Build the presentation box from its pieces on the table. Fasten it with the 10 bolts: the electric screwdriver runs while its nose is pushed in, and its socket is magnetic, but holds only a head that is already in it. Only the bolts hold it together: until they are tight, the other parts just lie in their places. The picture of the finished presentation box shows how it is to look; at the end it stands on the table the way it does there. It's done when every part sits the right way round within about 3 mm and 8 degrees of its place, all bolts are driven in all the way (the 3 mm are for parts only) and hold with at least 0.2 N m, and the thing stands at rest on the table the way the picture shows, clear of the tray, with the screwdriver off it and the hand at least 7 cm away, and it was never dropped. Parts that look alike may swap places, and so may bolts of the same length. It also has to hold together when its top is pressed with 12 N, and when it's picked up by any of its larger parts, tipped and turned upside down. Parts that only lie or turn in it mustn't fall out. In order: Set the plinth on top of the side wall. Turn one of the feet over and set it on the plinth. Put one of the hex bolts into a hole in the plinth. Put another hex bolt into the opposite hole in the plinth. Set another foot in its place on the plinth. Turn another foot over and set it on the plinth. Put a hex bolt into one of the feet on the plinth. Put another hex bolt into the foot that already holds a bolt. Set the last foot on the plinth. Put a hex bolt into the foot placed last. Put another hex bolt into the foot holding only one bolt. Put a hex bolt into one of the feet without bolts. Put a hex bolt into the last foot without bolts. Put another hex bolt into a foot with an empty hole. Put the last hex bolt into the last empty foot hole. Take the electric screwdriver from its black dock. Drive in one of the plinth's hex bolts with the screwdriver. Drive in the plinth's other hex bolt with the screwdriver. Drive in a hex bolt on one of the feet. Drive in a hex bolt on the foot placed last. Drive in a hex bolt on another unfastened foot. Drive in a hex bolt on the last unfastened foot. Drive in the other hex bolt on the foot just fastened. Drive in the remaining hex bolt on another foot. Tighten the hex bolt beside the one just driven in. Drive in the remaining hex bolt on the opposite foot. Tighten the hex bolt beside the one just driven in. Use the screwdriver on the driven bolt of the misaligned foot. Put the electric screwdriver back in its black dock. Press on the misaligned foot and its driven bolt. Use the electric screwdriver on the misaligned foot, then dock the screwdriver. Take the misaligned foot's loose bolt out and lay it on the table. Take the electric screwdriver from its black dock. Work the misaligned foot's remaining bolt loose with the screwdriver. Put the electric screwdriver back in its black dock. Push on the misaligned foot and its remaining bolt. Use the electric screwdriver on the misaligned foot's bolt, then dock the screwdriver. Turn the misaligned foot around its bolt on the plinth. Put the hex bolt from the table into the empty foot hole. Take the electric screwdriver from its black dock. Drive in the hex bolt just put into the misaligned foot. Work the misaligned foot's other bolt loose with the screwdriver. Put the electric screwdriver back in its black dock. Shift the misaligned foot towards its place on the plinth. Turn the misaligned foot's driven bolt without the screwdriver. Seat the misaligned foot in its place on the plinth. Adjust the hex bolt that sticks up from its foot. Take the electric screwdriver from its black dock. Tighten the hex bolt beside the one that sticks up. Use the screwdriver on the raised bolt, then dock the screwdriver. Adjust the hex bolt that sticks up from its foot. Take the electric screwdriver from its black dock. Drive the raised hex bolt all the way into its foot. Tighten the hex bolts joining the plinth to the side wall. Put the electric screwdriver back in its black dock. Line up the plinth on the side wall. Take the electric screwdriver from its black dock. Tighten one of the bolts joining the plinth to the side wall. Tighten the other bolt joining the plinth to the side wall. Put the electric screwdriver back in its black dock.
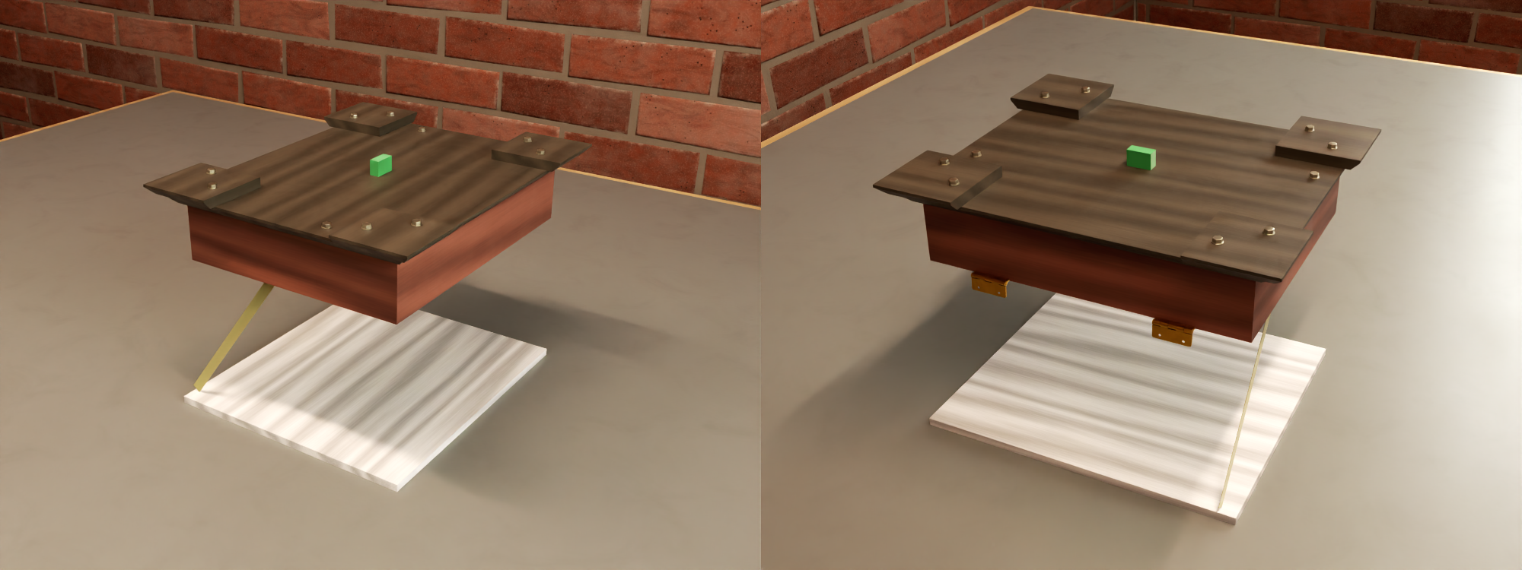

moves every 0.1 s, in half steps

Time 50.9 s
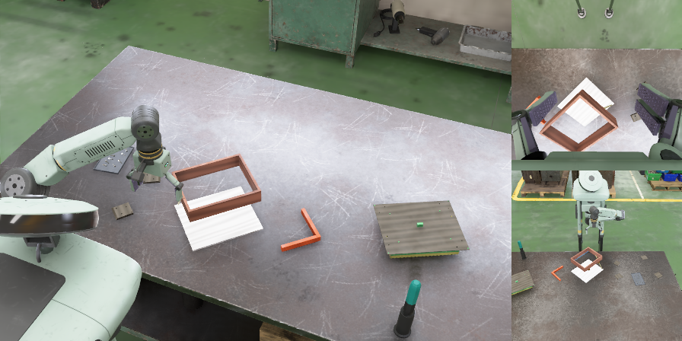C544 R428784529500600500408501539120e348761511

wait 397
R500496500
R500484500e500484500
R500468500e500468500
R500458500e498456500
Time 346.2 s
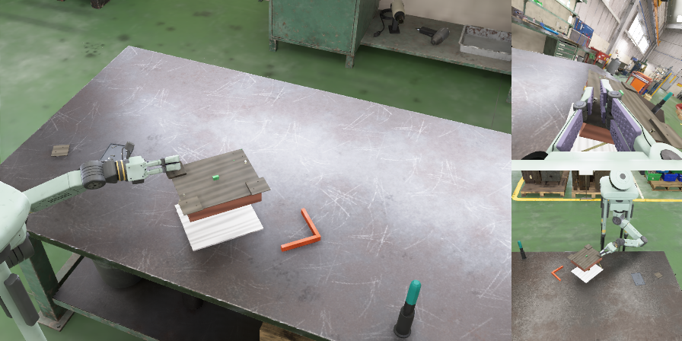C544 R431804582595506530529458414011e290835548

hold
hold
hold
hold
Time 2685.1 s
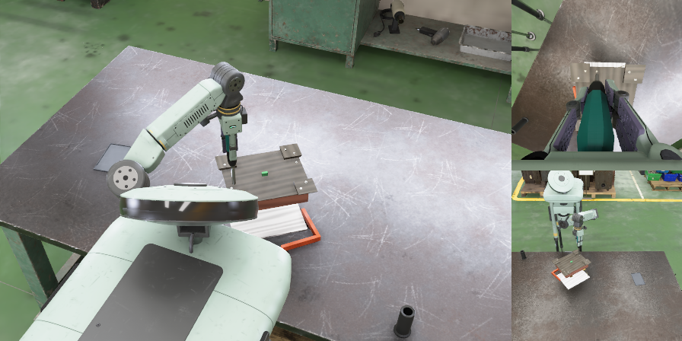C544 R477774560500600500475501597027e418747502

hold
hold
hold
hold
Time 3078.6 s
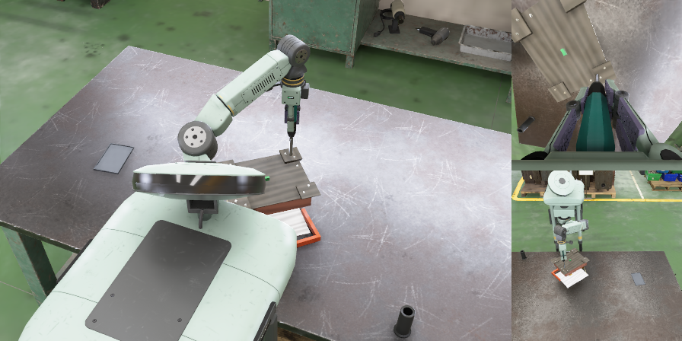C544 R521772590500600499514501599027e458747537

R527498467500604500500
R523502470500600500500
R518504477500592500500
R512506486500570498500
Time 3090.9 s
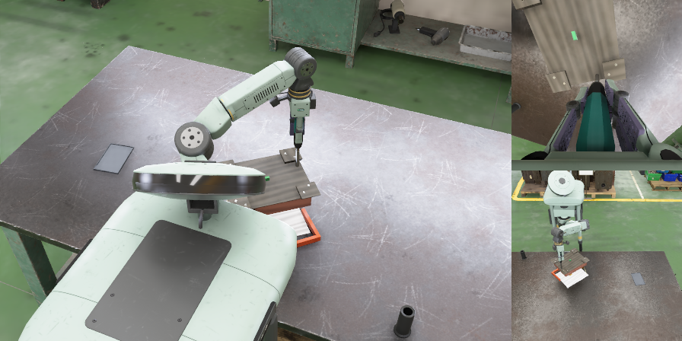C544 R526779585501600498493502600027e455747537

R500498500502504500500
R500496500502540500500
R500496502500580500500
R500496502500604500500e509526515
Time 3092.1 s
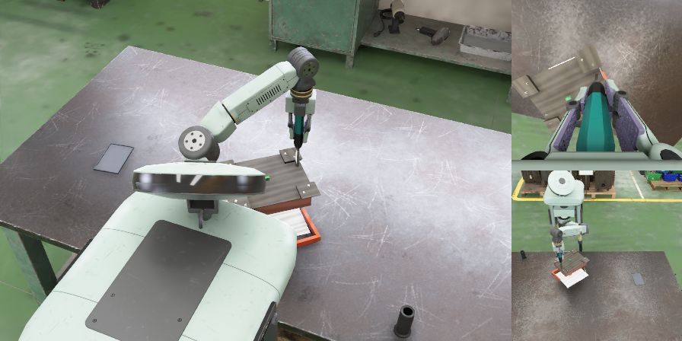C544 R527779585499600499598501479027e458754541

R502498500502610500500
R502498498502610500500
R502498500500610500500e498496498
R500498500500610500500
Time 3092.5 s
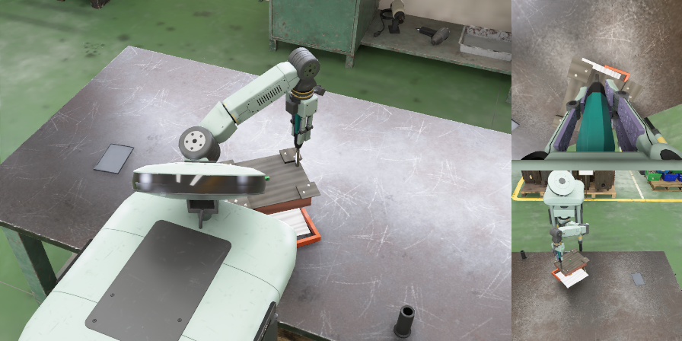C544 R528779585499600500555500416027e458753541

R500498498502608500500
R500498498502612500500e496502499
R500496498502610500500e495490493
R500496498502612500500
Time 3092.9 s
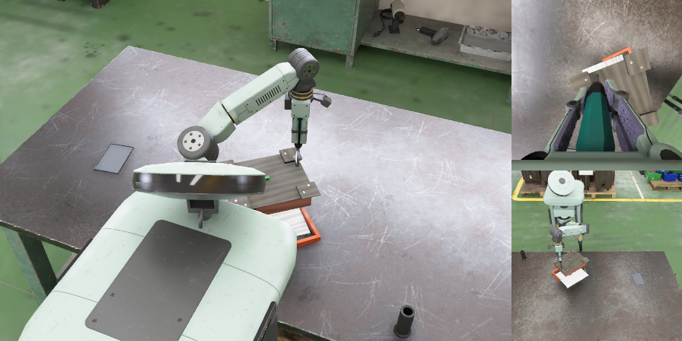C544 R528779584500600501481501402027e457753541

R500496498502612500500e498506502
R500496498502610500500e495494497
R498496498502610500500
R498496498502610500500e498502500
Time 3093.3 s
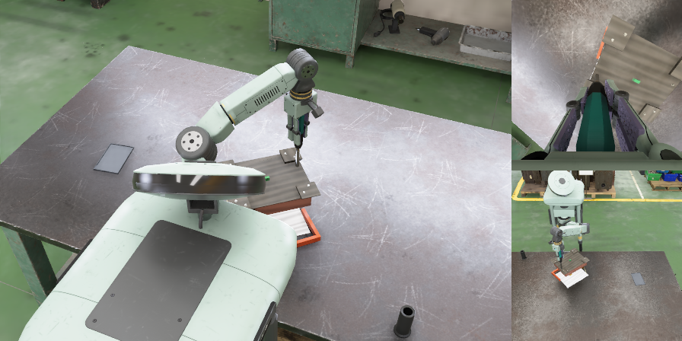C544 R527779584501600501417501444027e456754541

R498496500500606500500e497492496
R500496500500570500500
R500496500502530500500
hold
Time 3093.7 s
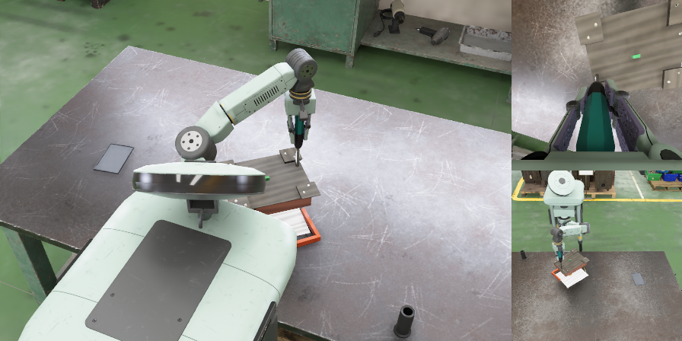C544 R527779584501600500400501493027e456753540

hold
hold
hold
hold
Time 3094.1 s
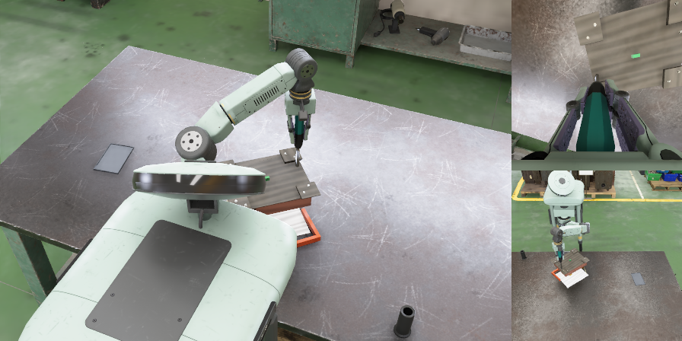C544 R527779584501600500400501493027e456753540

hold
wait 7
R500494500
R500490500
R500488500
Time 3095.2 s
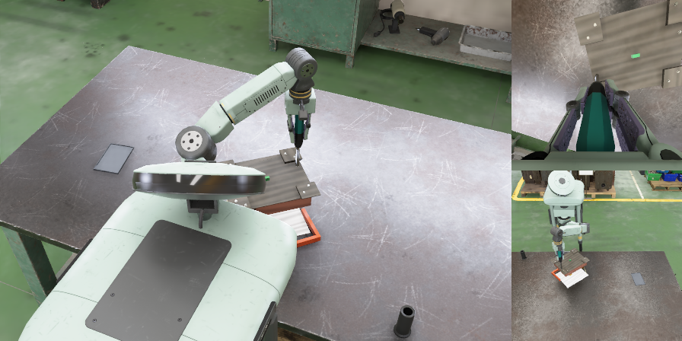C544 R527778584501600500400501493027e456753540

R500490500
hold
hold
R500498498
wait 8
R500496500
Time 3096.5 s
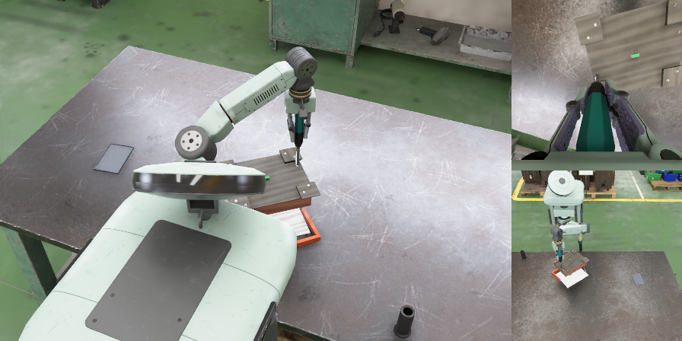C544 R527777584501600501400502493027e456753540

R500490500
R500484500500496500500
R500476500500482500500
R500474500500460500500
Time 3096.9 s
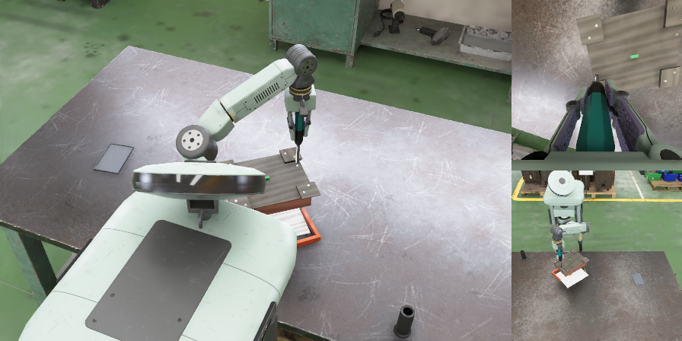C544 R527774584501600501401501488027e457751540

R500480500500432500500
R500490500500410500500
R500494500500394500500e501472484
R500496500500390500500
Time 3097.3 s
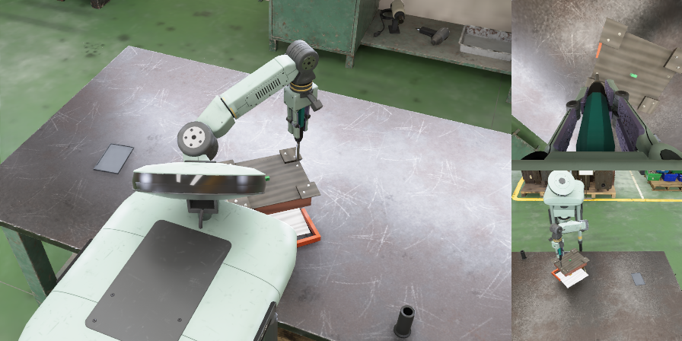C544 R527772584501600501418501443027e458746537

R500498500500390500500
R502498500500388500500
R502498500500386500500e503488493
R502496500500388500500
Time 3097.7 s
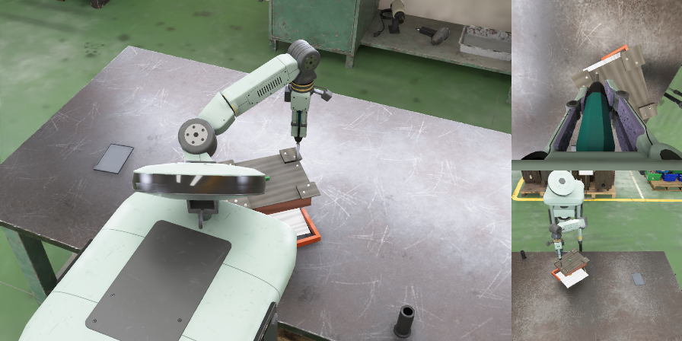C544 R527772584500600501484500401027e458742535

R500498500500388500500e505492495
R502498500500386502500e504500501
R502498500500388502500
R502498500500388500500e505502503
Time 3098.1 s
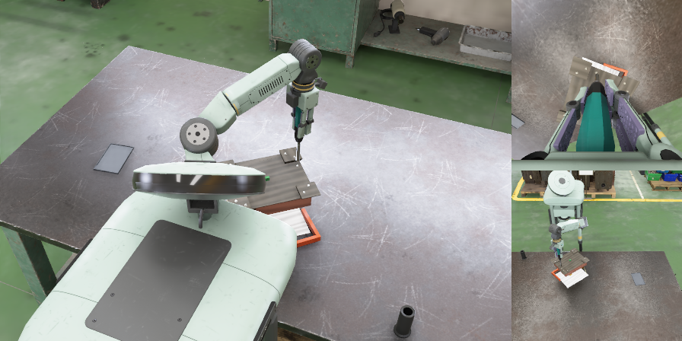C544 R528772584498600499568501426027e460741535

R502498500502388500500e504504501
R502498500502388500500e504504501
R502498500500388502500e504500501
R502498500500384502500
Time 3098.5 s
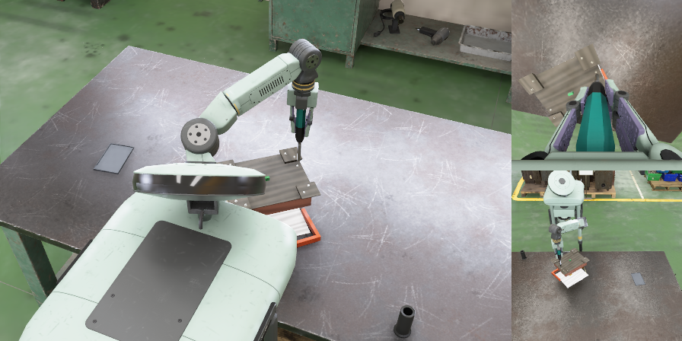C544 R528772584499600499600501497027e460742535

R502498502500386500500e502498502
R502498500500386500500
R500502500500388500500e499508504
R500502500502386502500e496506503
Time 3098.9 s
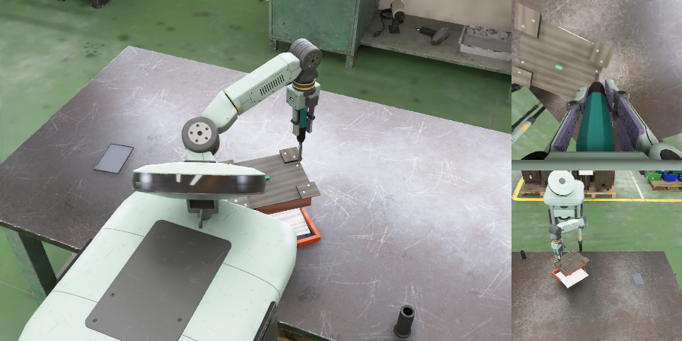C544 R528772584499600498570502571027e460741535

R500506500502394502500e494508503
R500506500502402500500e494506501
R500506500502430500500
R500502500502452500500
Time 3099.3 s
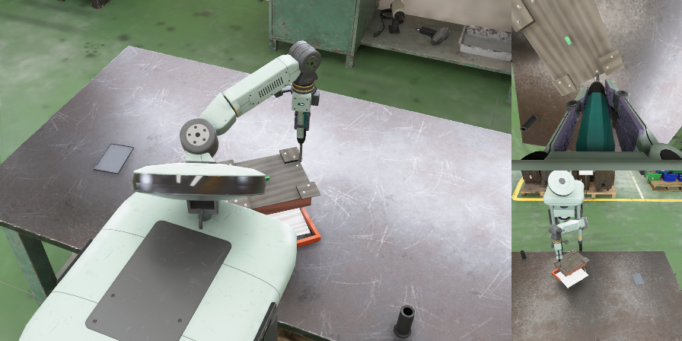C544 R528774584500600499513501599027e459742535

R500500500500476500500
hold
R500498500
hold
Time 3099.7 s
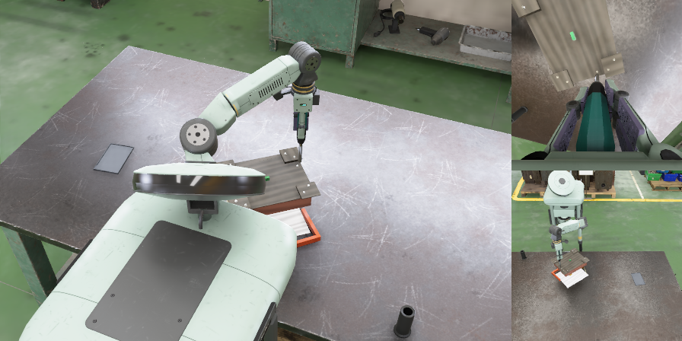C544 R528774584500600499502501600027e459742535

hold
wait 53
R500496500502502500500
R500494500502510500500
R500490500500526500500
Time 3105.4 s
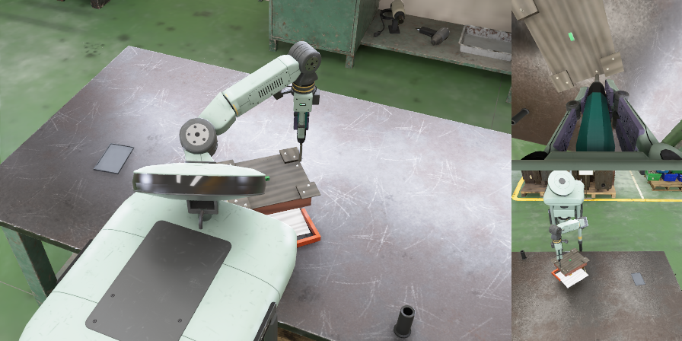C544 R528773584500600500507500600027e459741535

R500490500498550500500
R498492500500576500500
R498496500500594500500
R498498500500606500500
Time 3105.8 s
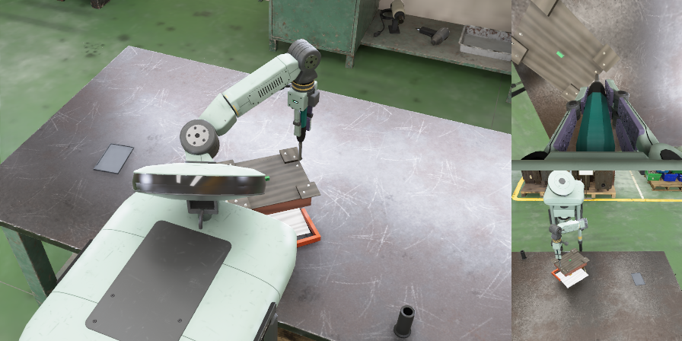C544 R528772585500600499559500580027e459744536

R498498500500610500500
R496498501500608500500
R494496501500610500500
R494498501500608500500e500526514
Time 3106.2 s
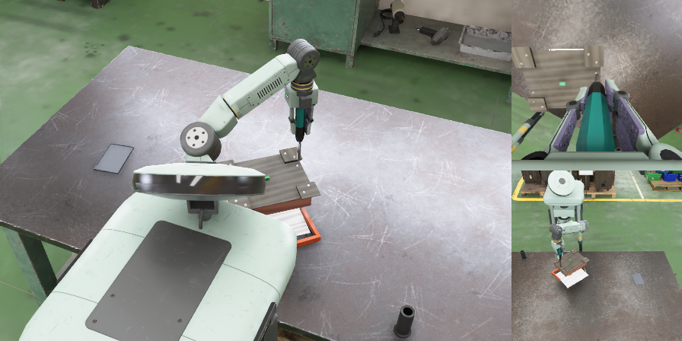C544 R528772585500600500599500516027e460748538

R494500501500610500500
R494500501500610500500e497514507
R494498501500610500500
R496498501500610500500e496500499
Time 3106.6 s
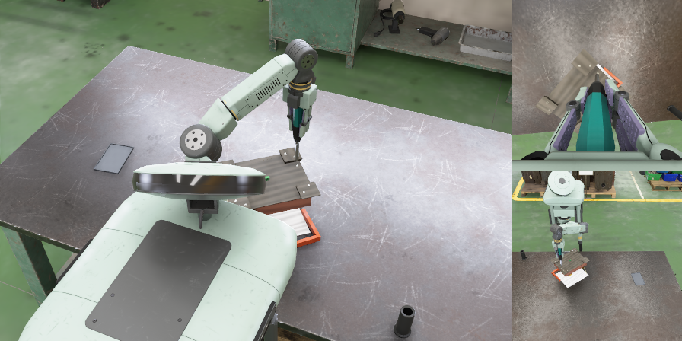C544 R526772585500600500581500442027e459752540

R496498503500608500500
R496498503500608500500e497496496
R496500501500610500500
R498500500500608500500e496500499
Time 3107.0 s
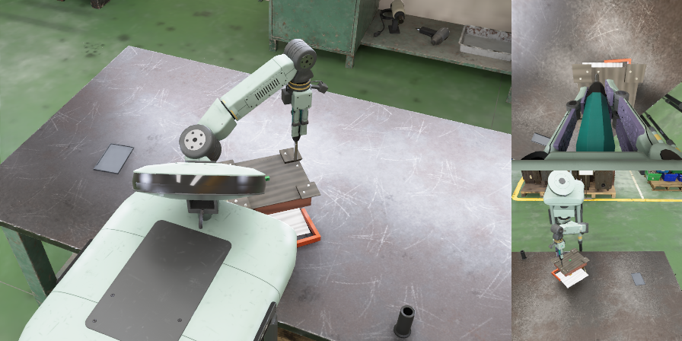C544 R526772585500600500517500402027e459752540

R500504500500606500500
R500506500500590500500e498502500
R500506500500568500500
R498502500500542500500
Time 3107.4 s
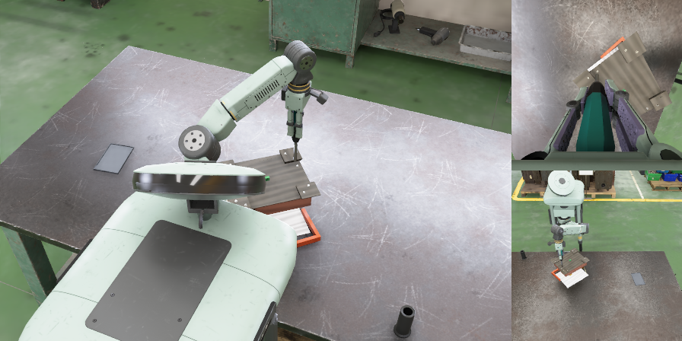C544 R526774585500600500461500408027e458753541

R500500498500520500500
hold
R500498500
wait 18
R504502497
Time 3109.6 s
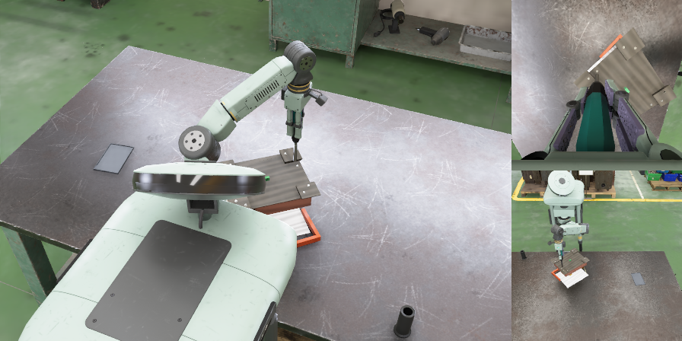C544 R526774585500600500456500410027e458753541

R505506495
R509508494502498500500
R507510495502496500500
R506510497
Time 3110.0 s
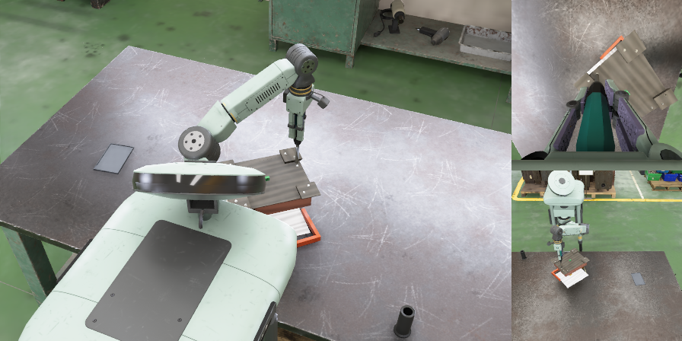C544 R527776584501600501458501409027e458754541

R504508497
R502506500
R502504500
R500504500
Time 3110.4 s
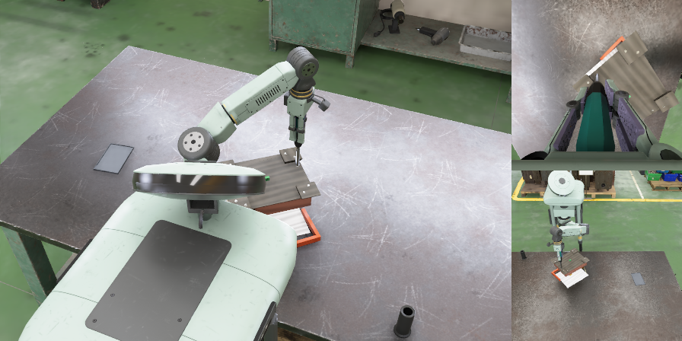C544 R528778584501600501458501409027e457755541

hold
R500502500e497488494
R500502500
Re494482491
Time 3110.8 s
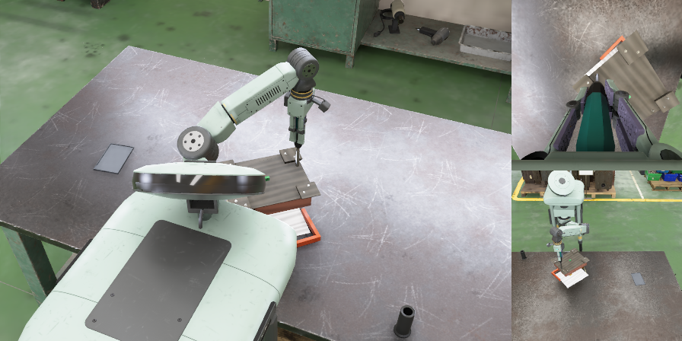C544 R528778584500600501458501409027e457754541

hold
hold
hold
hold
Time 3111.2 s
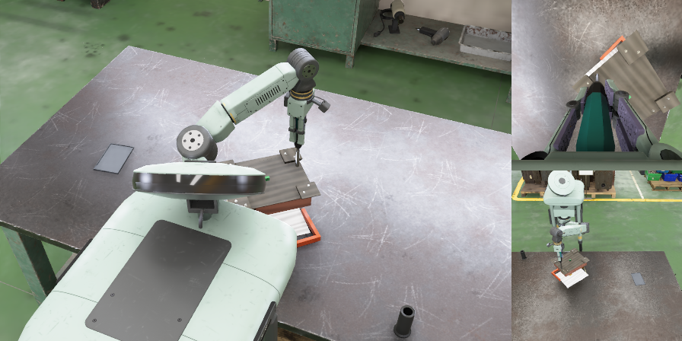C544 R528779584500600500458500409027e457752540

hold
hold
R500498500
hold
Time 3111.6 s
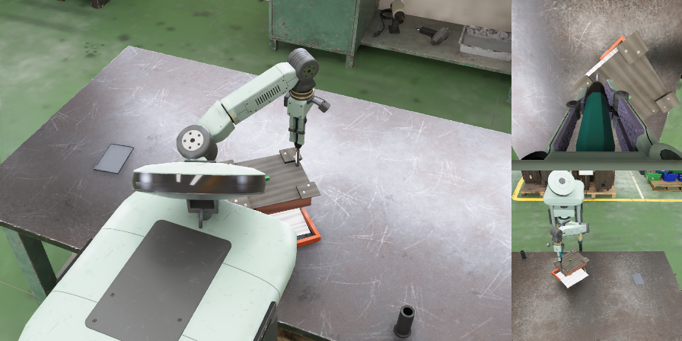C544 R528779584500600500458500409027e457752540

hold
hold
hold
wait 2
R500500500
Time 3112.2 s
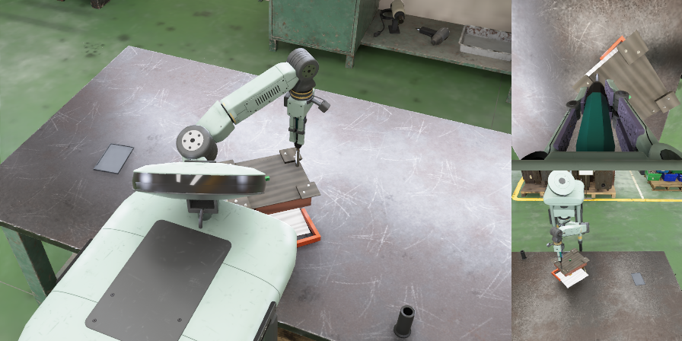C544 R528779584500600500458500409027e456752540

R500502500
hold
hold
hold
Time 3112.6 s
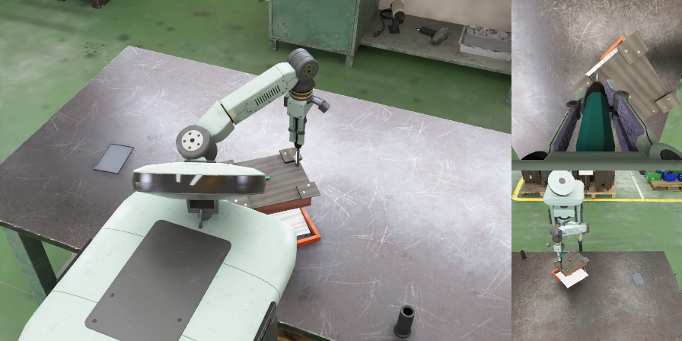C544 R528779584500600501458501409027e456752540

hold
hold
hold
hold
